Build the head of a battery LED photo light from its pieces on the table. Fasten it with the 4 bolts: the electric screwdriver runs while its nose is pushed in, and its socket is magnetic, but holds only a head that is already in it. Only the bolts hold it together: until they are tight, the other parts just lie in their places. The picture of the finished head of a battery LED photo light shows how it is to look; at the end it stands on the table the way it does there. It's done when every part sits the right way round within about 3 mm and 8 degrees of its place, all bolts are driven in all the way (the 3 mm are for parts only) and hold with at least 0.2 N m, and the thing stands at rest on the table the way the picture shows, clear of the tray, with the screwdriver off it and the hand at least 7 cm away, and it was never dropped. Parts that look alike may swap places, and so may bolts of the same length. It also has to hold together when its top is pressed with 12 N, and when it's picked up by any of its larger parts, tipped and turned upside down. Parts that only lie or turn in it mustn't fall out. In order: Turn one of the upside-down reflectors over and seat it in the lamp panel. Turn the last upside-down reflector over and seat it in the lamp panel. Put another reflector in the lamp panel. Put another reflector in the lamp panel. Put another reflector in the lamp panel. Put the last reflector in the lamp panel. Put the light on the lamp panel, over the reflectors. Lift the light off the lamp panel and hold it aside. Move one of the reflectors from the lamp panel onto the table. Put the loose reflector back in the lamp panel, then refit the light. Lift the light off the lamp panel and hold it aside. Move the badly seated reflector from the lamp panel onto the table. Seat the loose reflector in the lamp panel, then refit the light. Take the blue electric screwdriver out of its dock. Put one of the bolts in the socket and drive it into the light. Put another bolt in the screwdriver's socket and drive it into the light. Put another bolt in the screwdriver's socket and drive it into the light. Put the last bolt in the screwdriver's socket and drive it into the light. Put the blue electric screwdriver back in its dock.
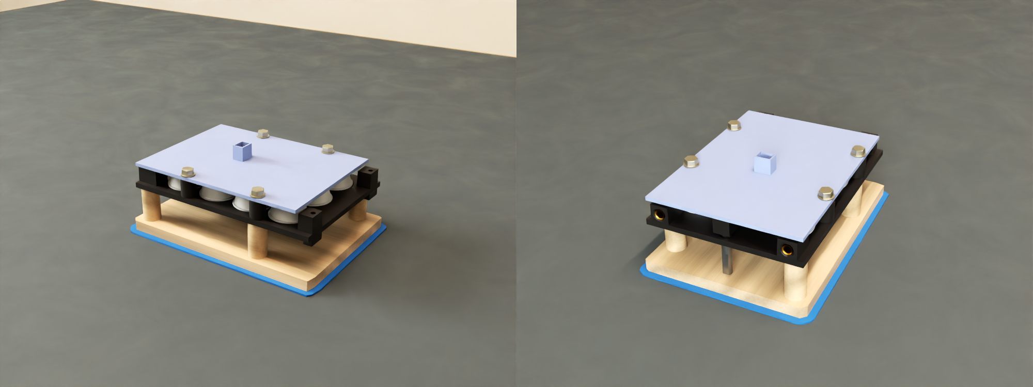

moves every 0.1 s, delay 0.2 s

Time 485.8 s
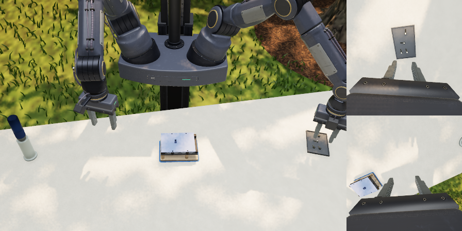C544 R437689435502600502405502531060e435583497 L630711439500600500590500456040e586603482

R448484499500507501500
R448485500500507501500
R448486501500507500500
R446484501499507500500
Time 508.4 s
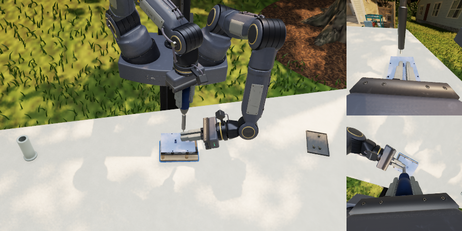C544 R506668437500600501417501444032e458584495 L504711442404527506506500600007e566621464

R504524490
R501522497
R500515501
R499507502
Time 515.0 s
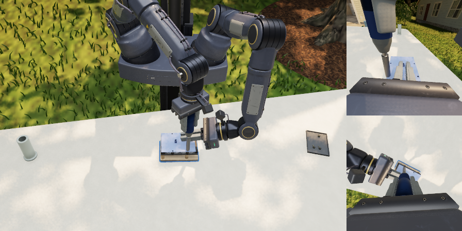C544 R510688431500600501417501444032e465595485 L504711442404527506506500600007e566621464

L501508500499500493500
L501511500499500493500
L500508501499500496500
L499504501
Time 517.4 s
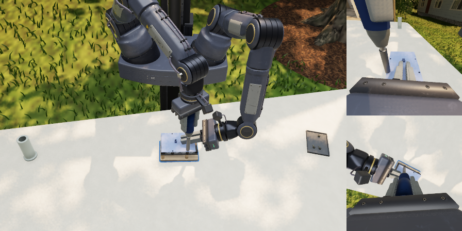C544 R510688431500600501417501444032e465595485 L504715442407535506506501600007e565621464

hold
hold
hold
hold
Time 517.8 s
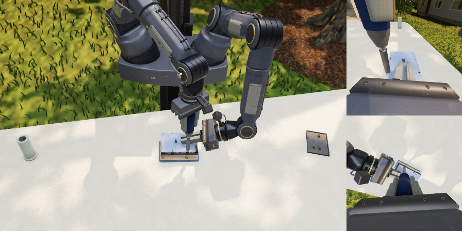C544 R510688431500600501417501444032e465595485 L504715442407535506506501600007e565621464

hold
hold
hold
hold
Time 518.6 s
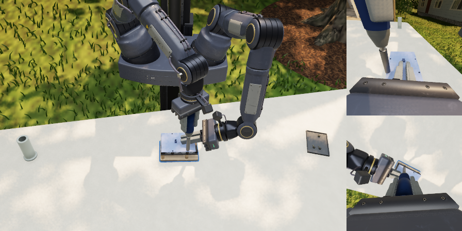C544 R510688431500600501417501444032e465595485 L504715442407535506506501600007e565621464

hold
hold
hold
hold
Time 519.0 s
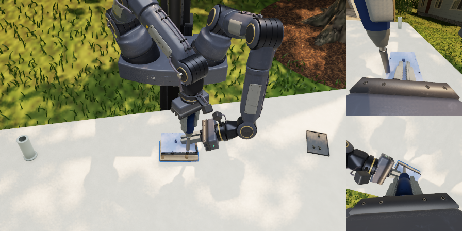C544 R510688431500600501417501444032e465595485 L504715442407535506506501600007e565621464

hold
hold
hold
hold
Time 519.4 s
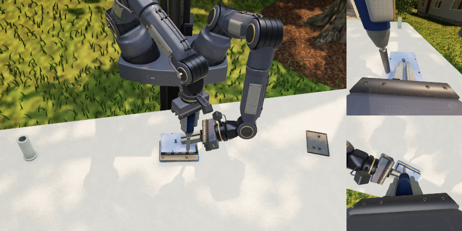C544 R510688431500600501417501444032e465595485 L504715442407535506506501600007e565621464

hold
hold
hold
hold
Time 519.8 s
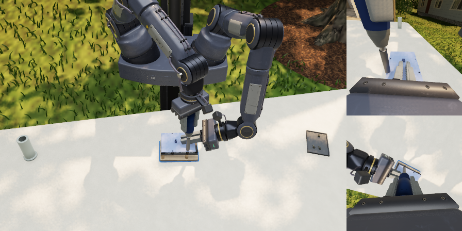C544 R510688431500600501417501444032e465595485 L504715442407535506506501600007e565621464

hold
hold
hold
hold
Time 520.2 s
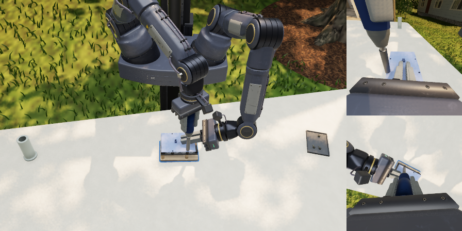C544 R510688431500600501417501444032e465595485 L504715442407535506506501600007e565621464

R499506501
hold
hold
hold
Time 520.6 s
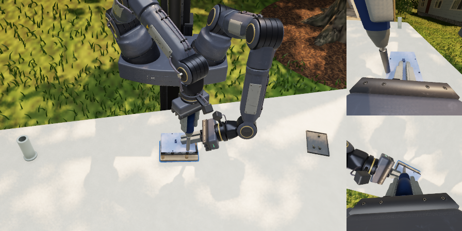C544 R510688431500600501417501444032e465595485 L504715442407535506506501600007e565621464

R499505501
hold
hold
hold
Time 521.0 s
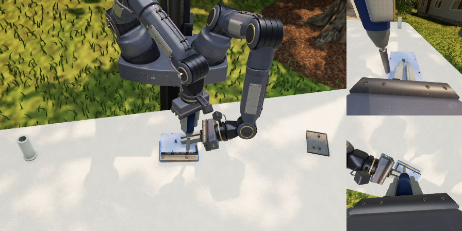C544 R510688431500600501417501444032e465595485 L504715442407535506506501600007e565621464

hold
hold
hold
hold
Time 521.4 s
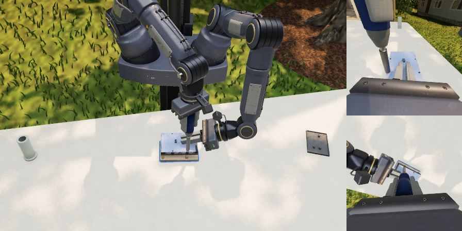C544 R510688431500600501417501444032e465595485 L504715442407535506506501600007e565621464

hold
hold
hold
hold
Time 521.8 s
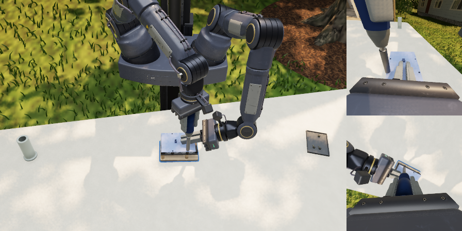C544 R510688431500600501417501444032e465595485 L504715442407535506506501600007e565621464

hold
hold
hold
hold
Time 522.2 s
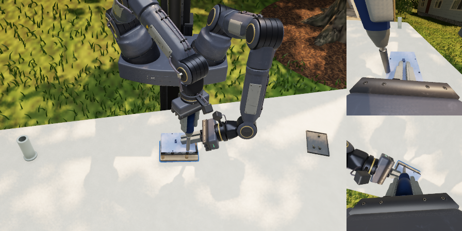C544 R510688431500600501417501444032e465595485 L504715442407535506506501600007e565621464

hold
hold
hold
hold
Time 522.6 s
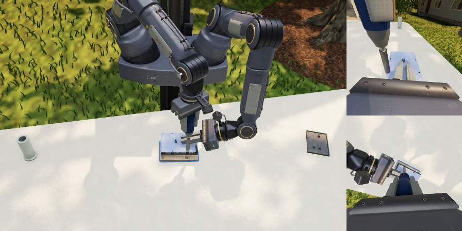C544 R510688431500600501417501444032e465595485 L504715442407535506506501600007e565621464

hold
hold
hold
hold
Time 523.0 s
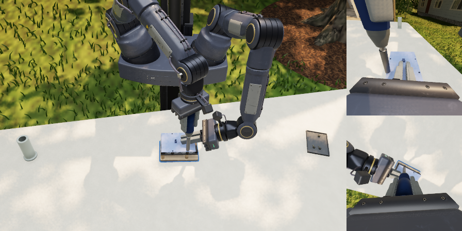C544 R510688431500600501417501444032e465595485 L504715442407535506506501600007e565621464

hold
hold
hold
hold
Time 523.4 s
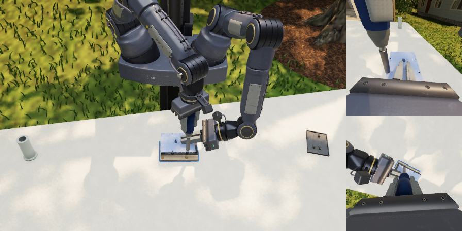C544 R510688431500600501417501444032e465595485 L504715442407535506506501600007e565621464

hold
hold
hold
hold
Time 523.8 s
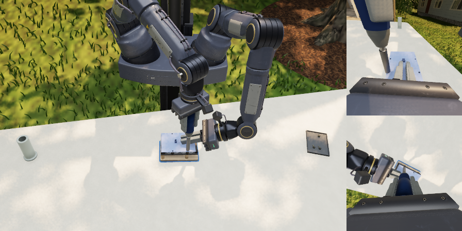C544 R510688431500600501417501444032e465595485 L504715442407535506506501600007e565621464

hold
hold
hold
hold
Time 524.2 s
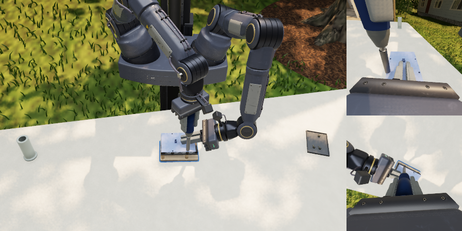C544 R510688431500600501417501444032e465595485 L504715442407535506506501600007e565621464

hold
hold
hold
hold
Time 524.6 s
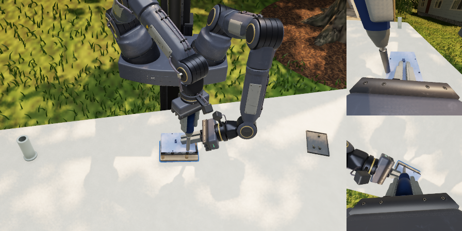C544 R510688431500600501417501444032e465595485 L504715442407535506506501600007e565621464

hold
hold
hold
hold
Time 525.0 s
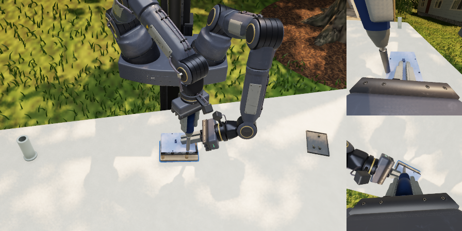C544 R510688431500600501417501444032e465595485 L504715442407535506506501600007e565621464

hold
hold
hold
hold
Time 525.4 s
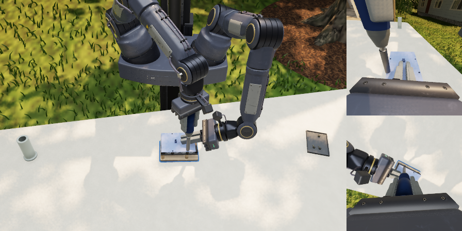C544 R510688431500600501417501444032e465595485 L504715442407535506506501600007e565621464

hold
hold
hold
hold
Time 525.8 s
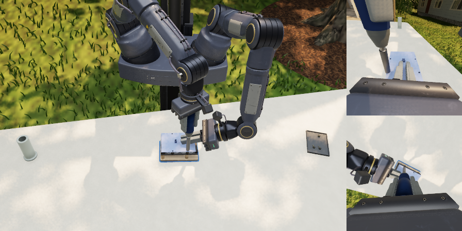C544 R510688431500600501417501444032e465595485 L504715442407535506506501600007e565621464

hold
hold
hold
hold
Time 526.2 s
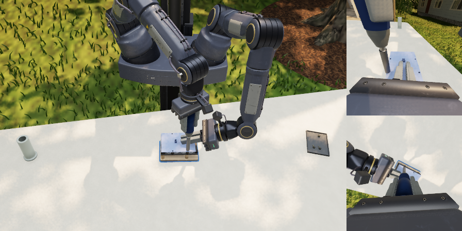C544 R510688431500600501417501444032e465595485 L504715442407535506506501600007e565621464

hold
hold
hold
hold
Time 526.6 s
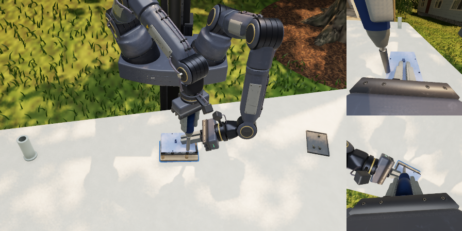C544 R510688431500600501417501444032e465595485 L504715442407535506506501600007e565621464

hold
hold
hold
hold
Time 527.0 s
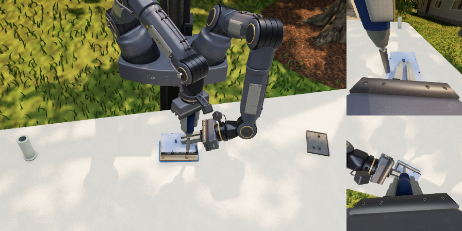C544 R510688431500600501417501444032e465595485 L504715442407535506506501600007e565621464

hold
hold
hold
hold
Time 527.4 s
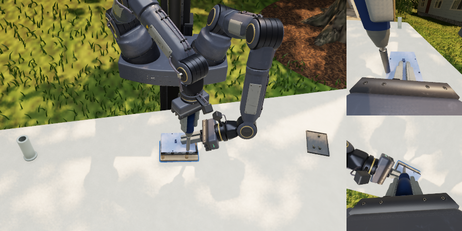C544 R510688431500600501417501444032e465595485 L504715442407535506506501600007e565621464

hold
hold
hold
hold
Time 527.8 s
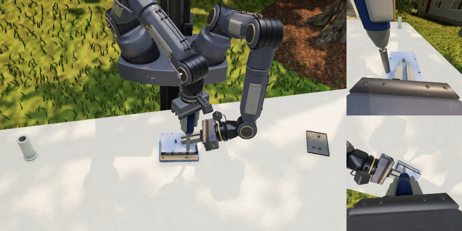C544 R510688431500600501417501444032e465595485 L504715442407535506506501600007e565621464

hold
hold
hold
hold
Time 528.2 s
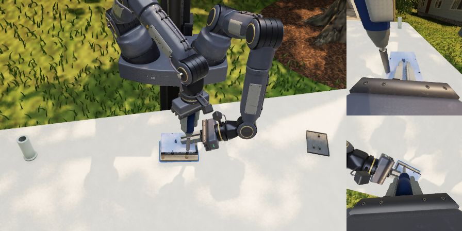C544 R510688431500600501417501444032e465595485 L504715442407535506506501600007e565621464

hold
hold
hold
hold
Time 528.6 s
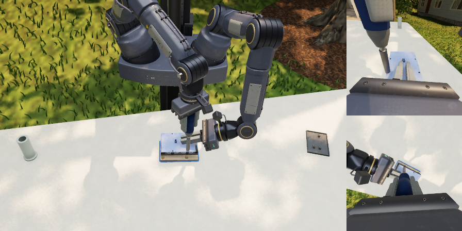C544 R510688431500600501417501444032e465595485 L504715442407535506506501600007e565621464

hold
hold
hold
hold
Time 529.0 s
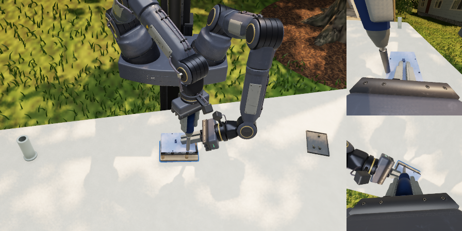C544 R510688431500600501417501444032e465595485 L504715442407535506506501600007e565621464

hold
hold
hold
hold
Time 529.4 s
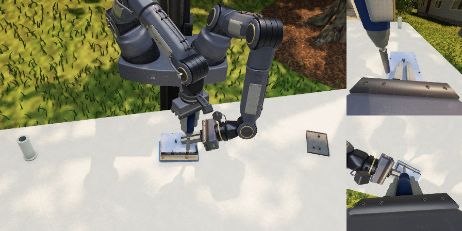C544 R510688431500600501417501444032e465595485 L504715442407535506506501600007e565621464

hold
hold
hold
hold
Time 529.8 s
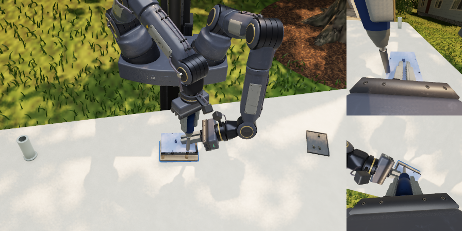C544 R510688431500600501417501444032e465595485 L504715442407535506506501600007e565621464

hold
hold
hold
hold
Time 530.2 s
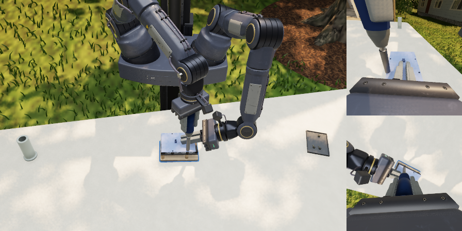C544 R510688431500600501417501444032e465595485 L504715442407535506506501600007e565621464

R499506501
hold
hold
hold
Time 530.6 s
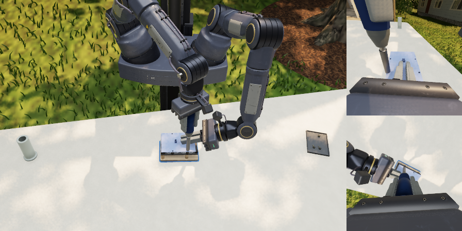C544 R510688431500600501417501444032e465595485 L504715442407535506506501600007e565621464

hold
hold
hold
R499505502
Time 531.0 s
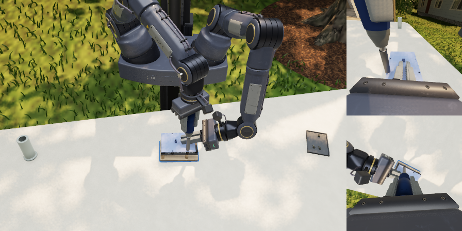C544 R510688431500600501417501444032e465595485 L504715442407535506506501600007e565621464

hold
hold
hold
R499506501
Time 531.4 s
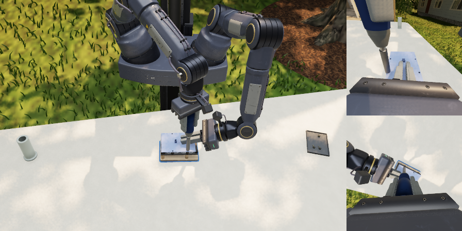C544 R510688431500600501417501444032e465595485 L504715442407535506506501600007e565621464

hold
hold
hold
hold
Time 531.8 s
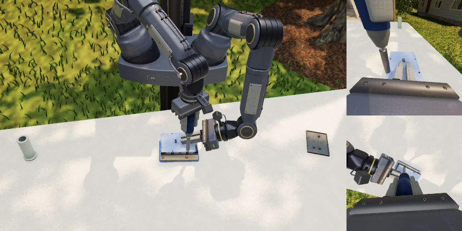C544 R510688431500600501417501444032e465595485 L504715442407535506506501600007e565621464

hold
hold
hold
hold
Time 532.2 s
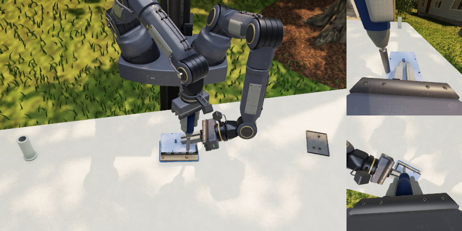C544 R510688431500600501417501444032e465595485 L504715442407535506506501600007e565621464

hold
hold
hold
hold
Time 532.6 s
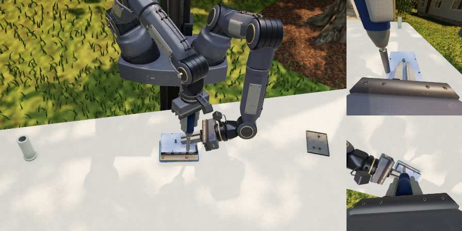C544 R510688431500600501417500444032e465595485 L504715442407535506506501600007e565621464

hold
hold
hold
hold
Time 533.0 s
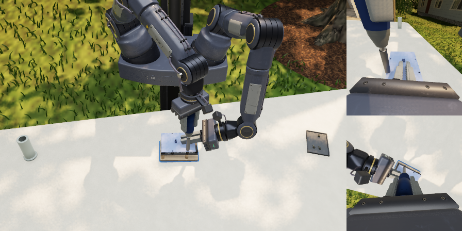C544 R510688431500600501417501444032e465595485 L504715442407535506506501600007e565621464

hold
hold
hold
hold
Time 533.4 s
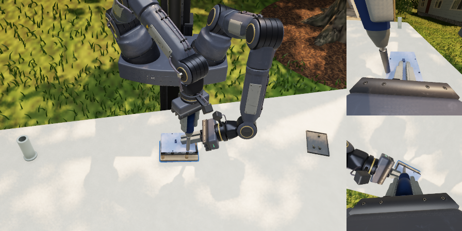C544 R510688431500600501417501444032e465595485 L504715442407535506506501600007e565621464

hold
R499505501
hold
hold
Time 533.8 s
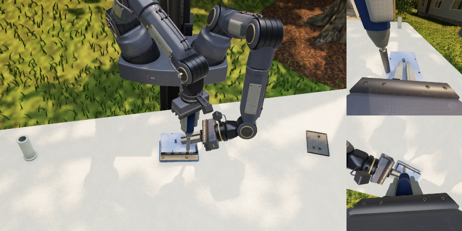C544 R510688431500600501417501444032e465595485 L504715442407535506506501600007e565621464

hold
hold
hold
hold
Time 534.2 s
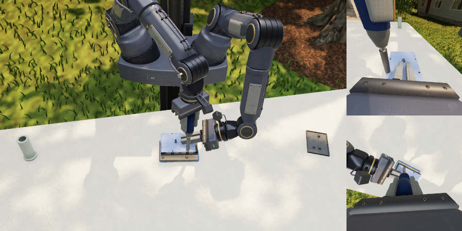C544 R510688431500600501417501444032e465595485 L504715442407535506506501600007e565621464

hold
hold
hold
hold
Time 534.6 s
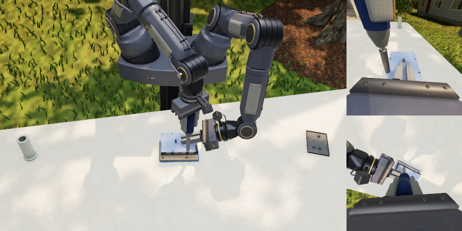C544 R510688431500600501417501444032e465595485 L504715442407535506506501600007e565621464

hold
hold
hold
hold
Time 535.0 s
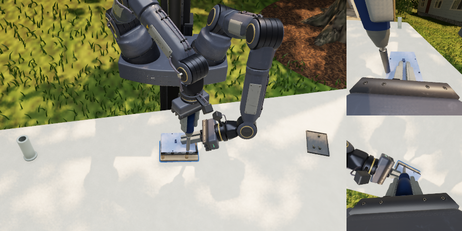C544 R510688431500600501417501444032e465595485 L504715442407535506506501600007e565621464

hold
hold
hold
hold
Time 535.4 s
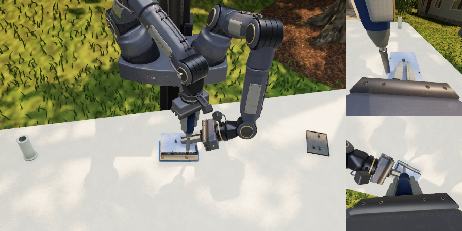C544 R510688431500600501417501444032e465595485 L504715442407535506506501600007e565621464

hold
hold
hold
hold
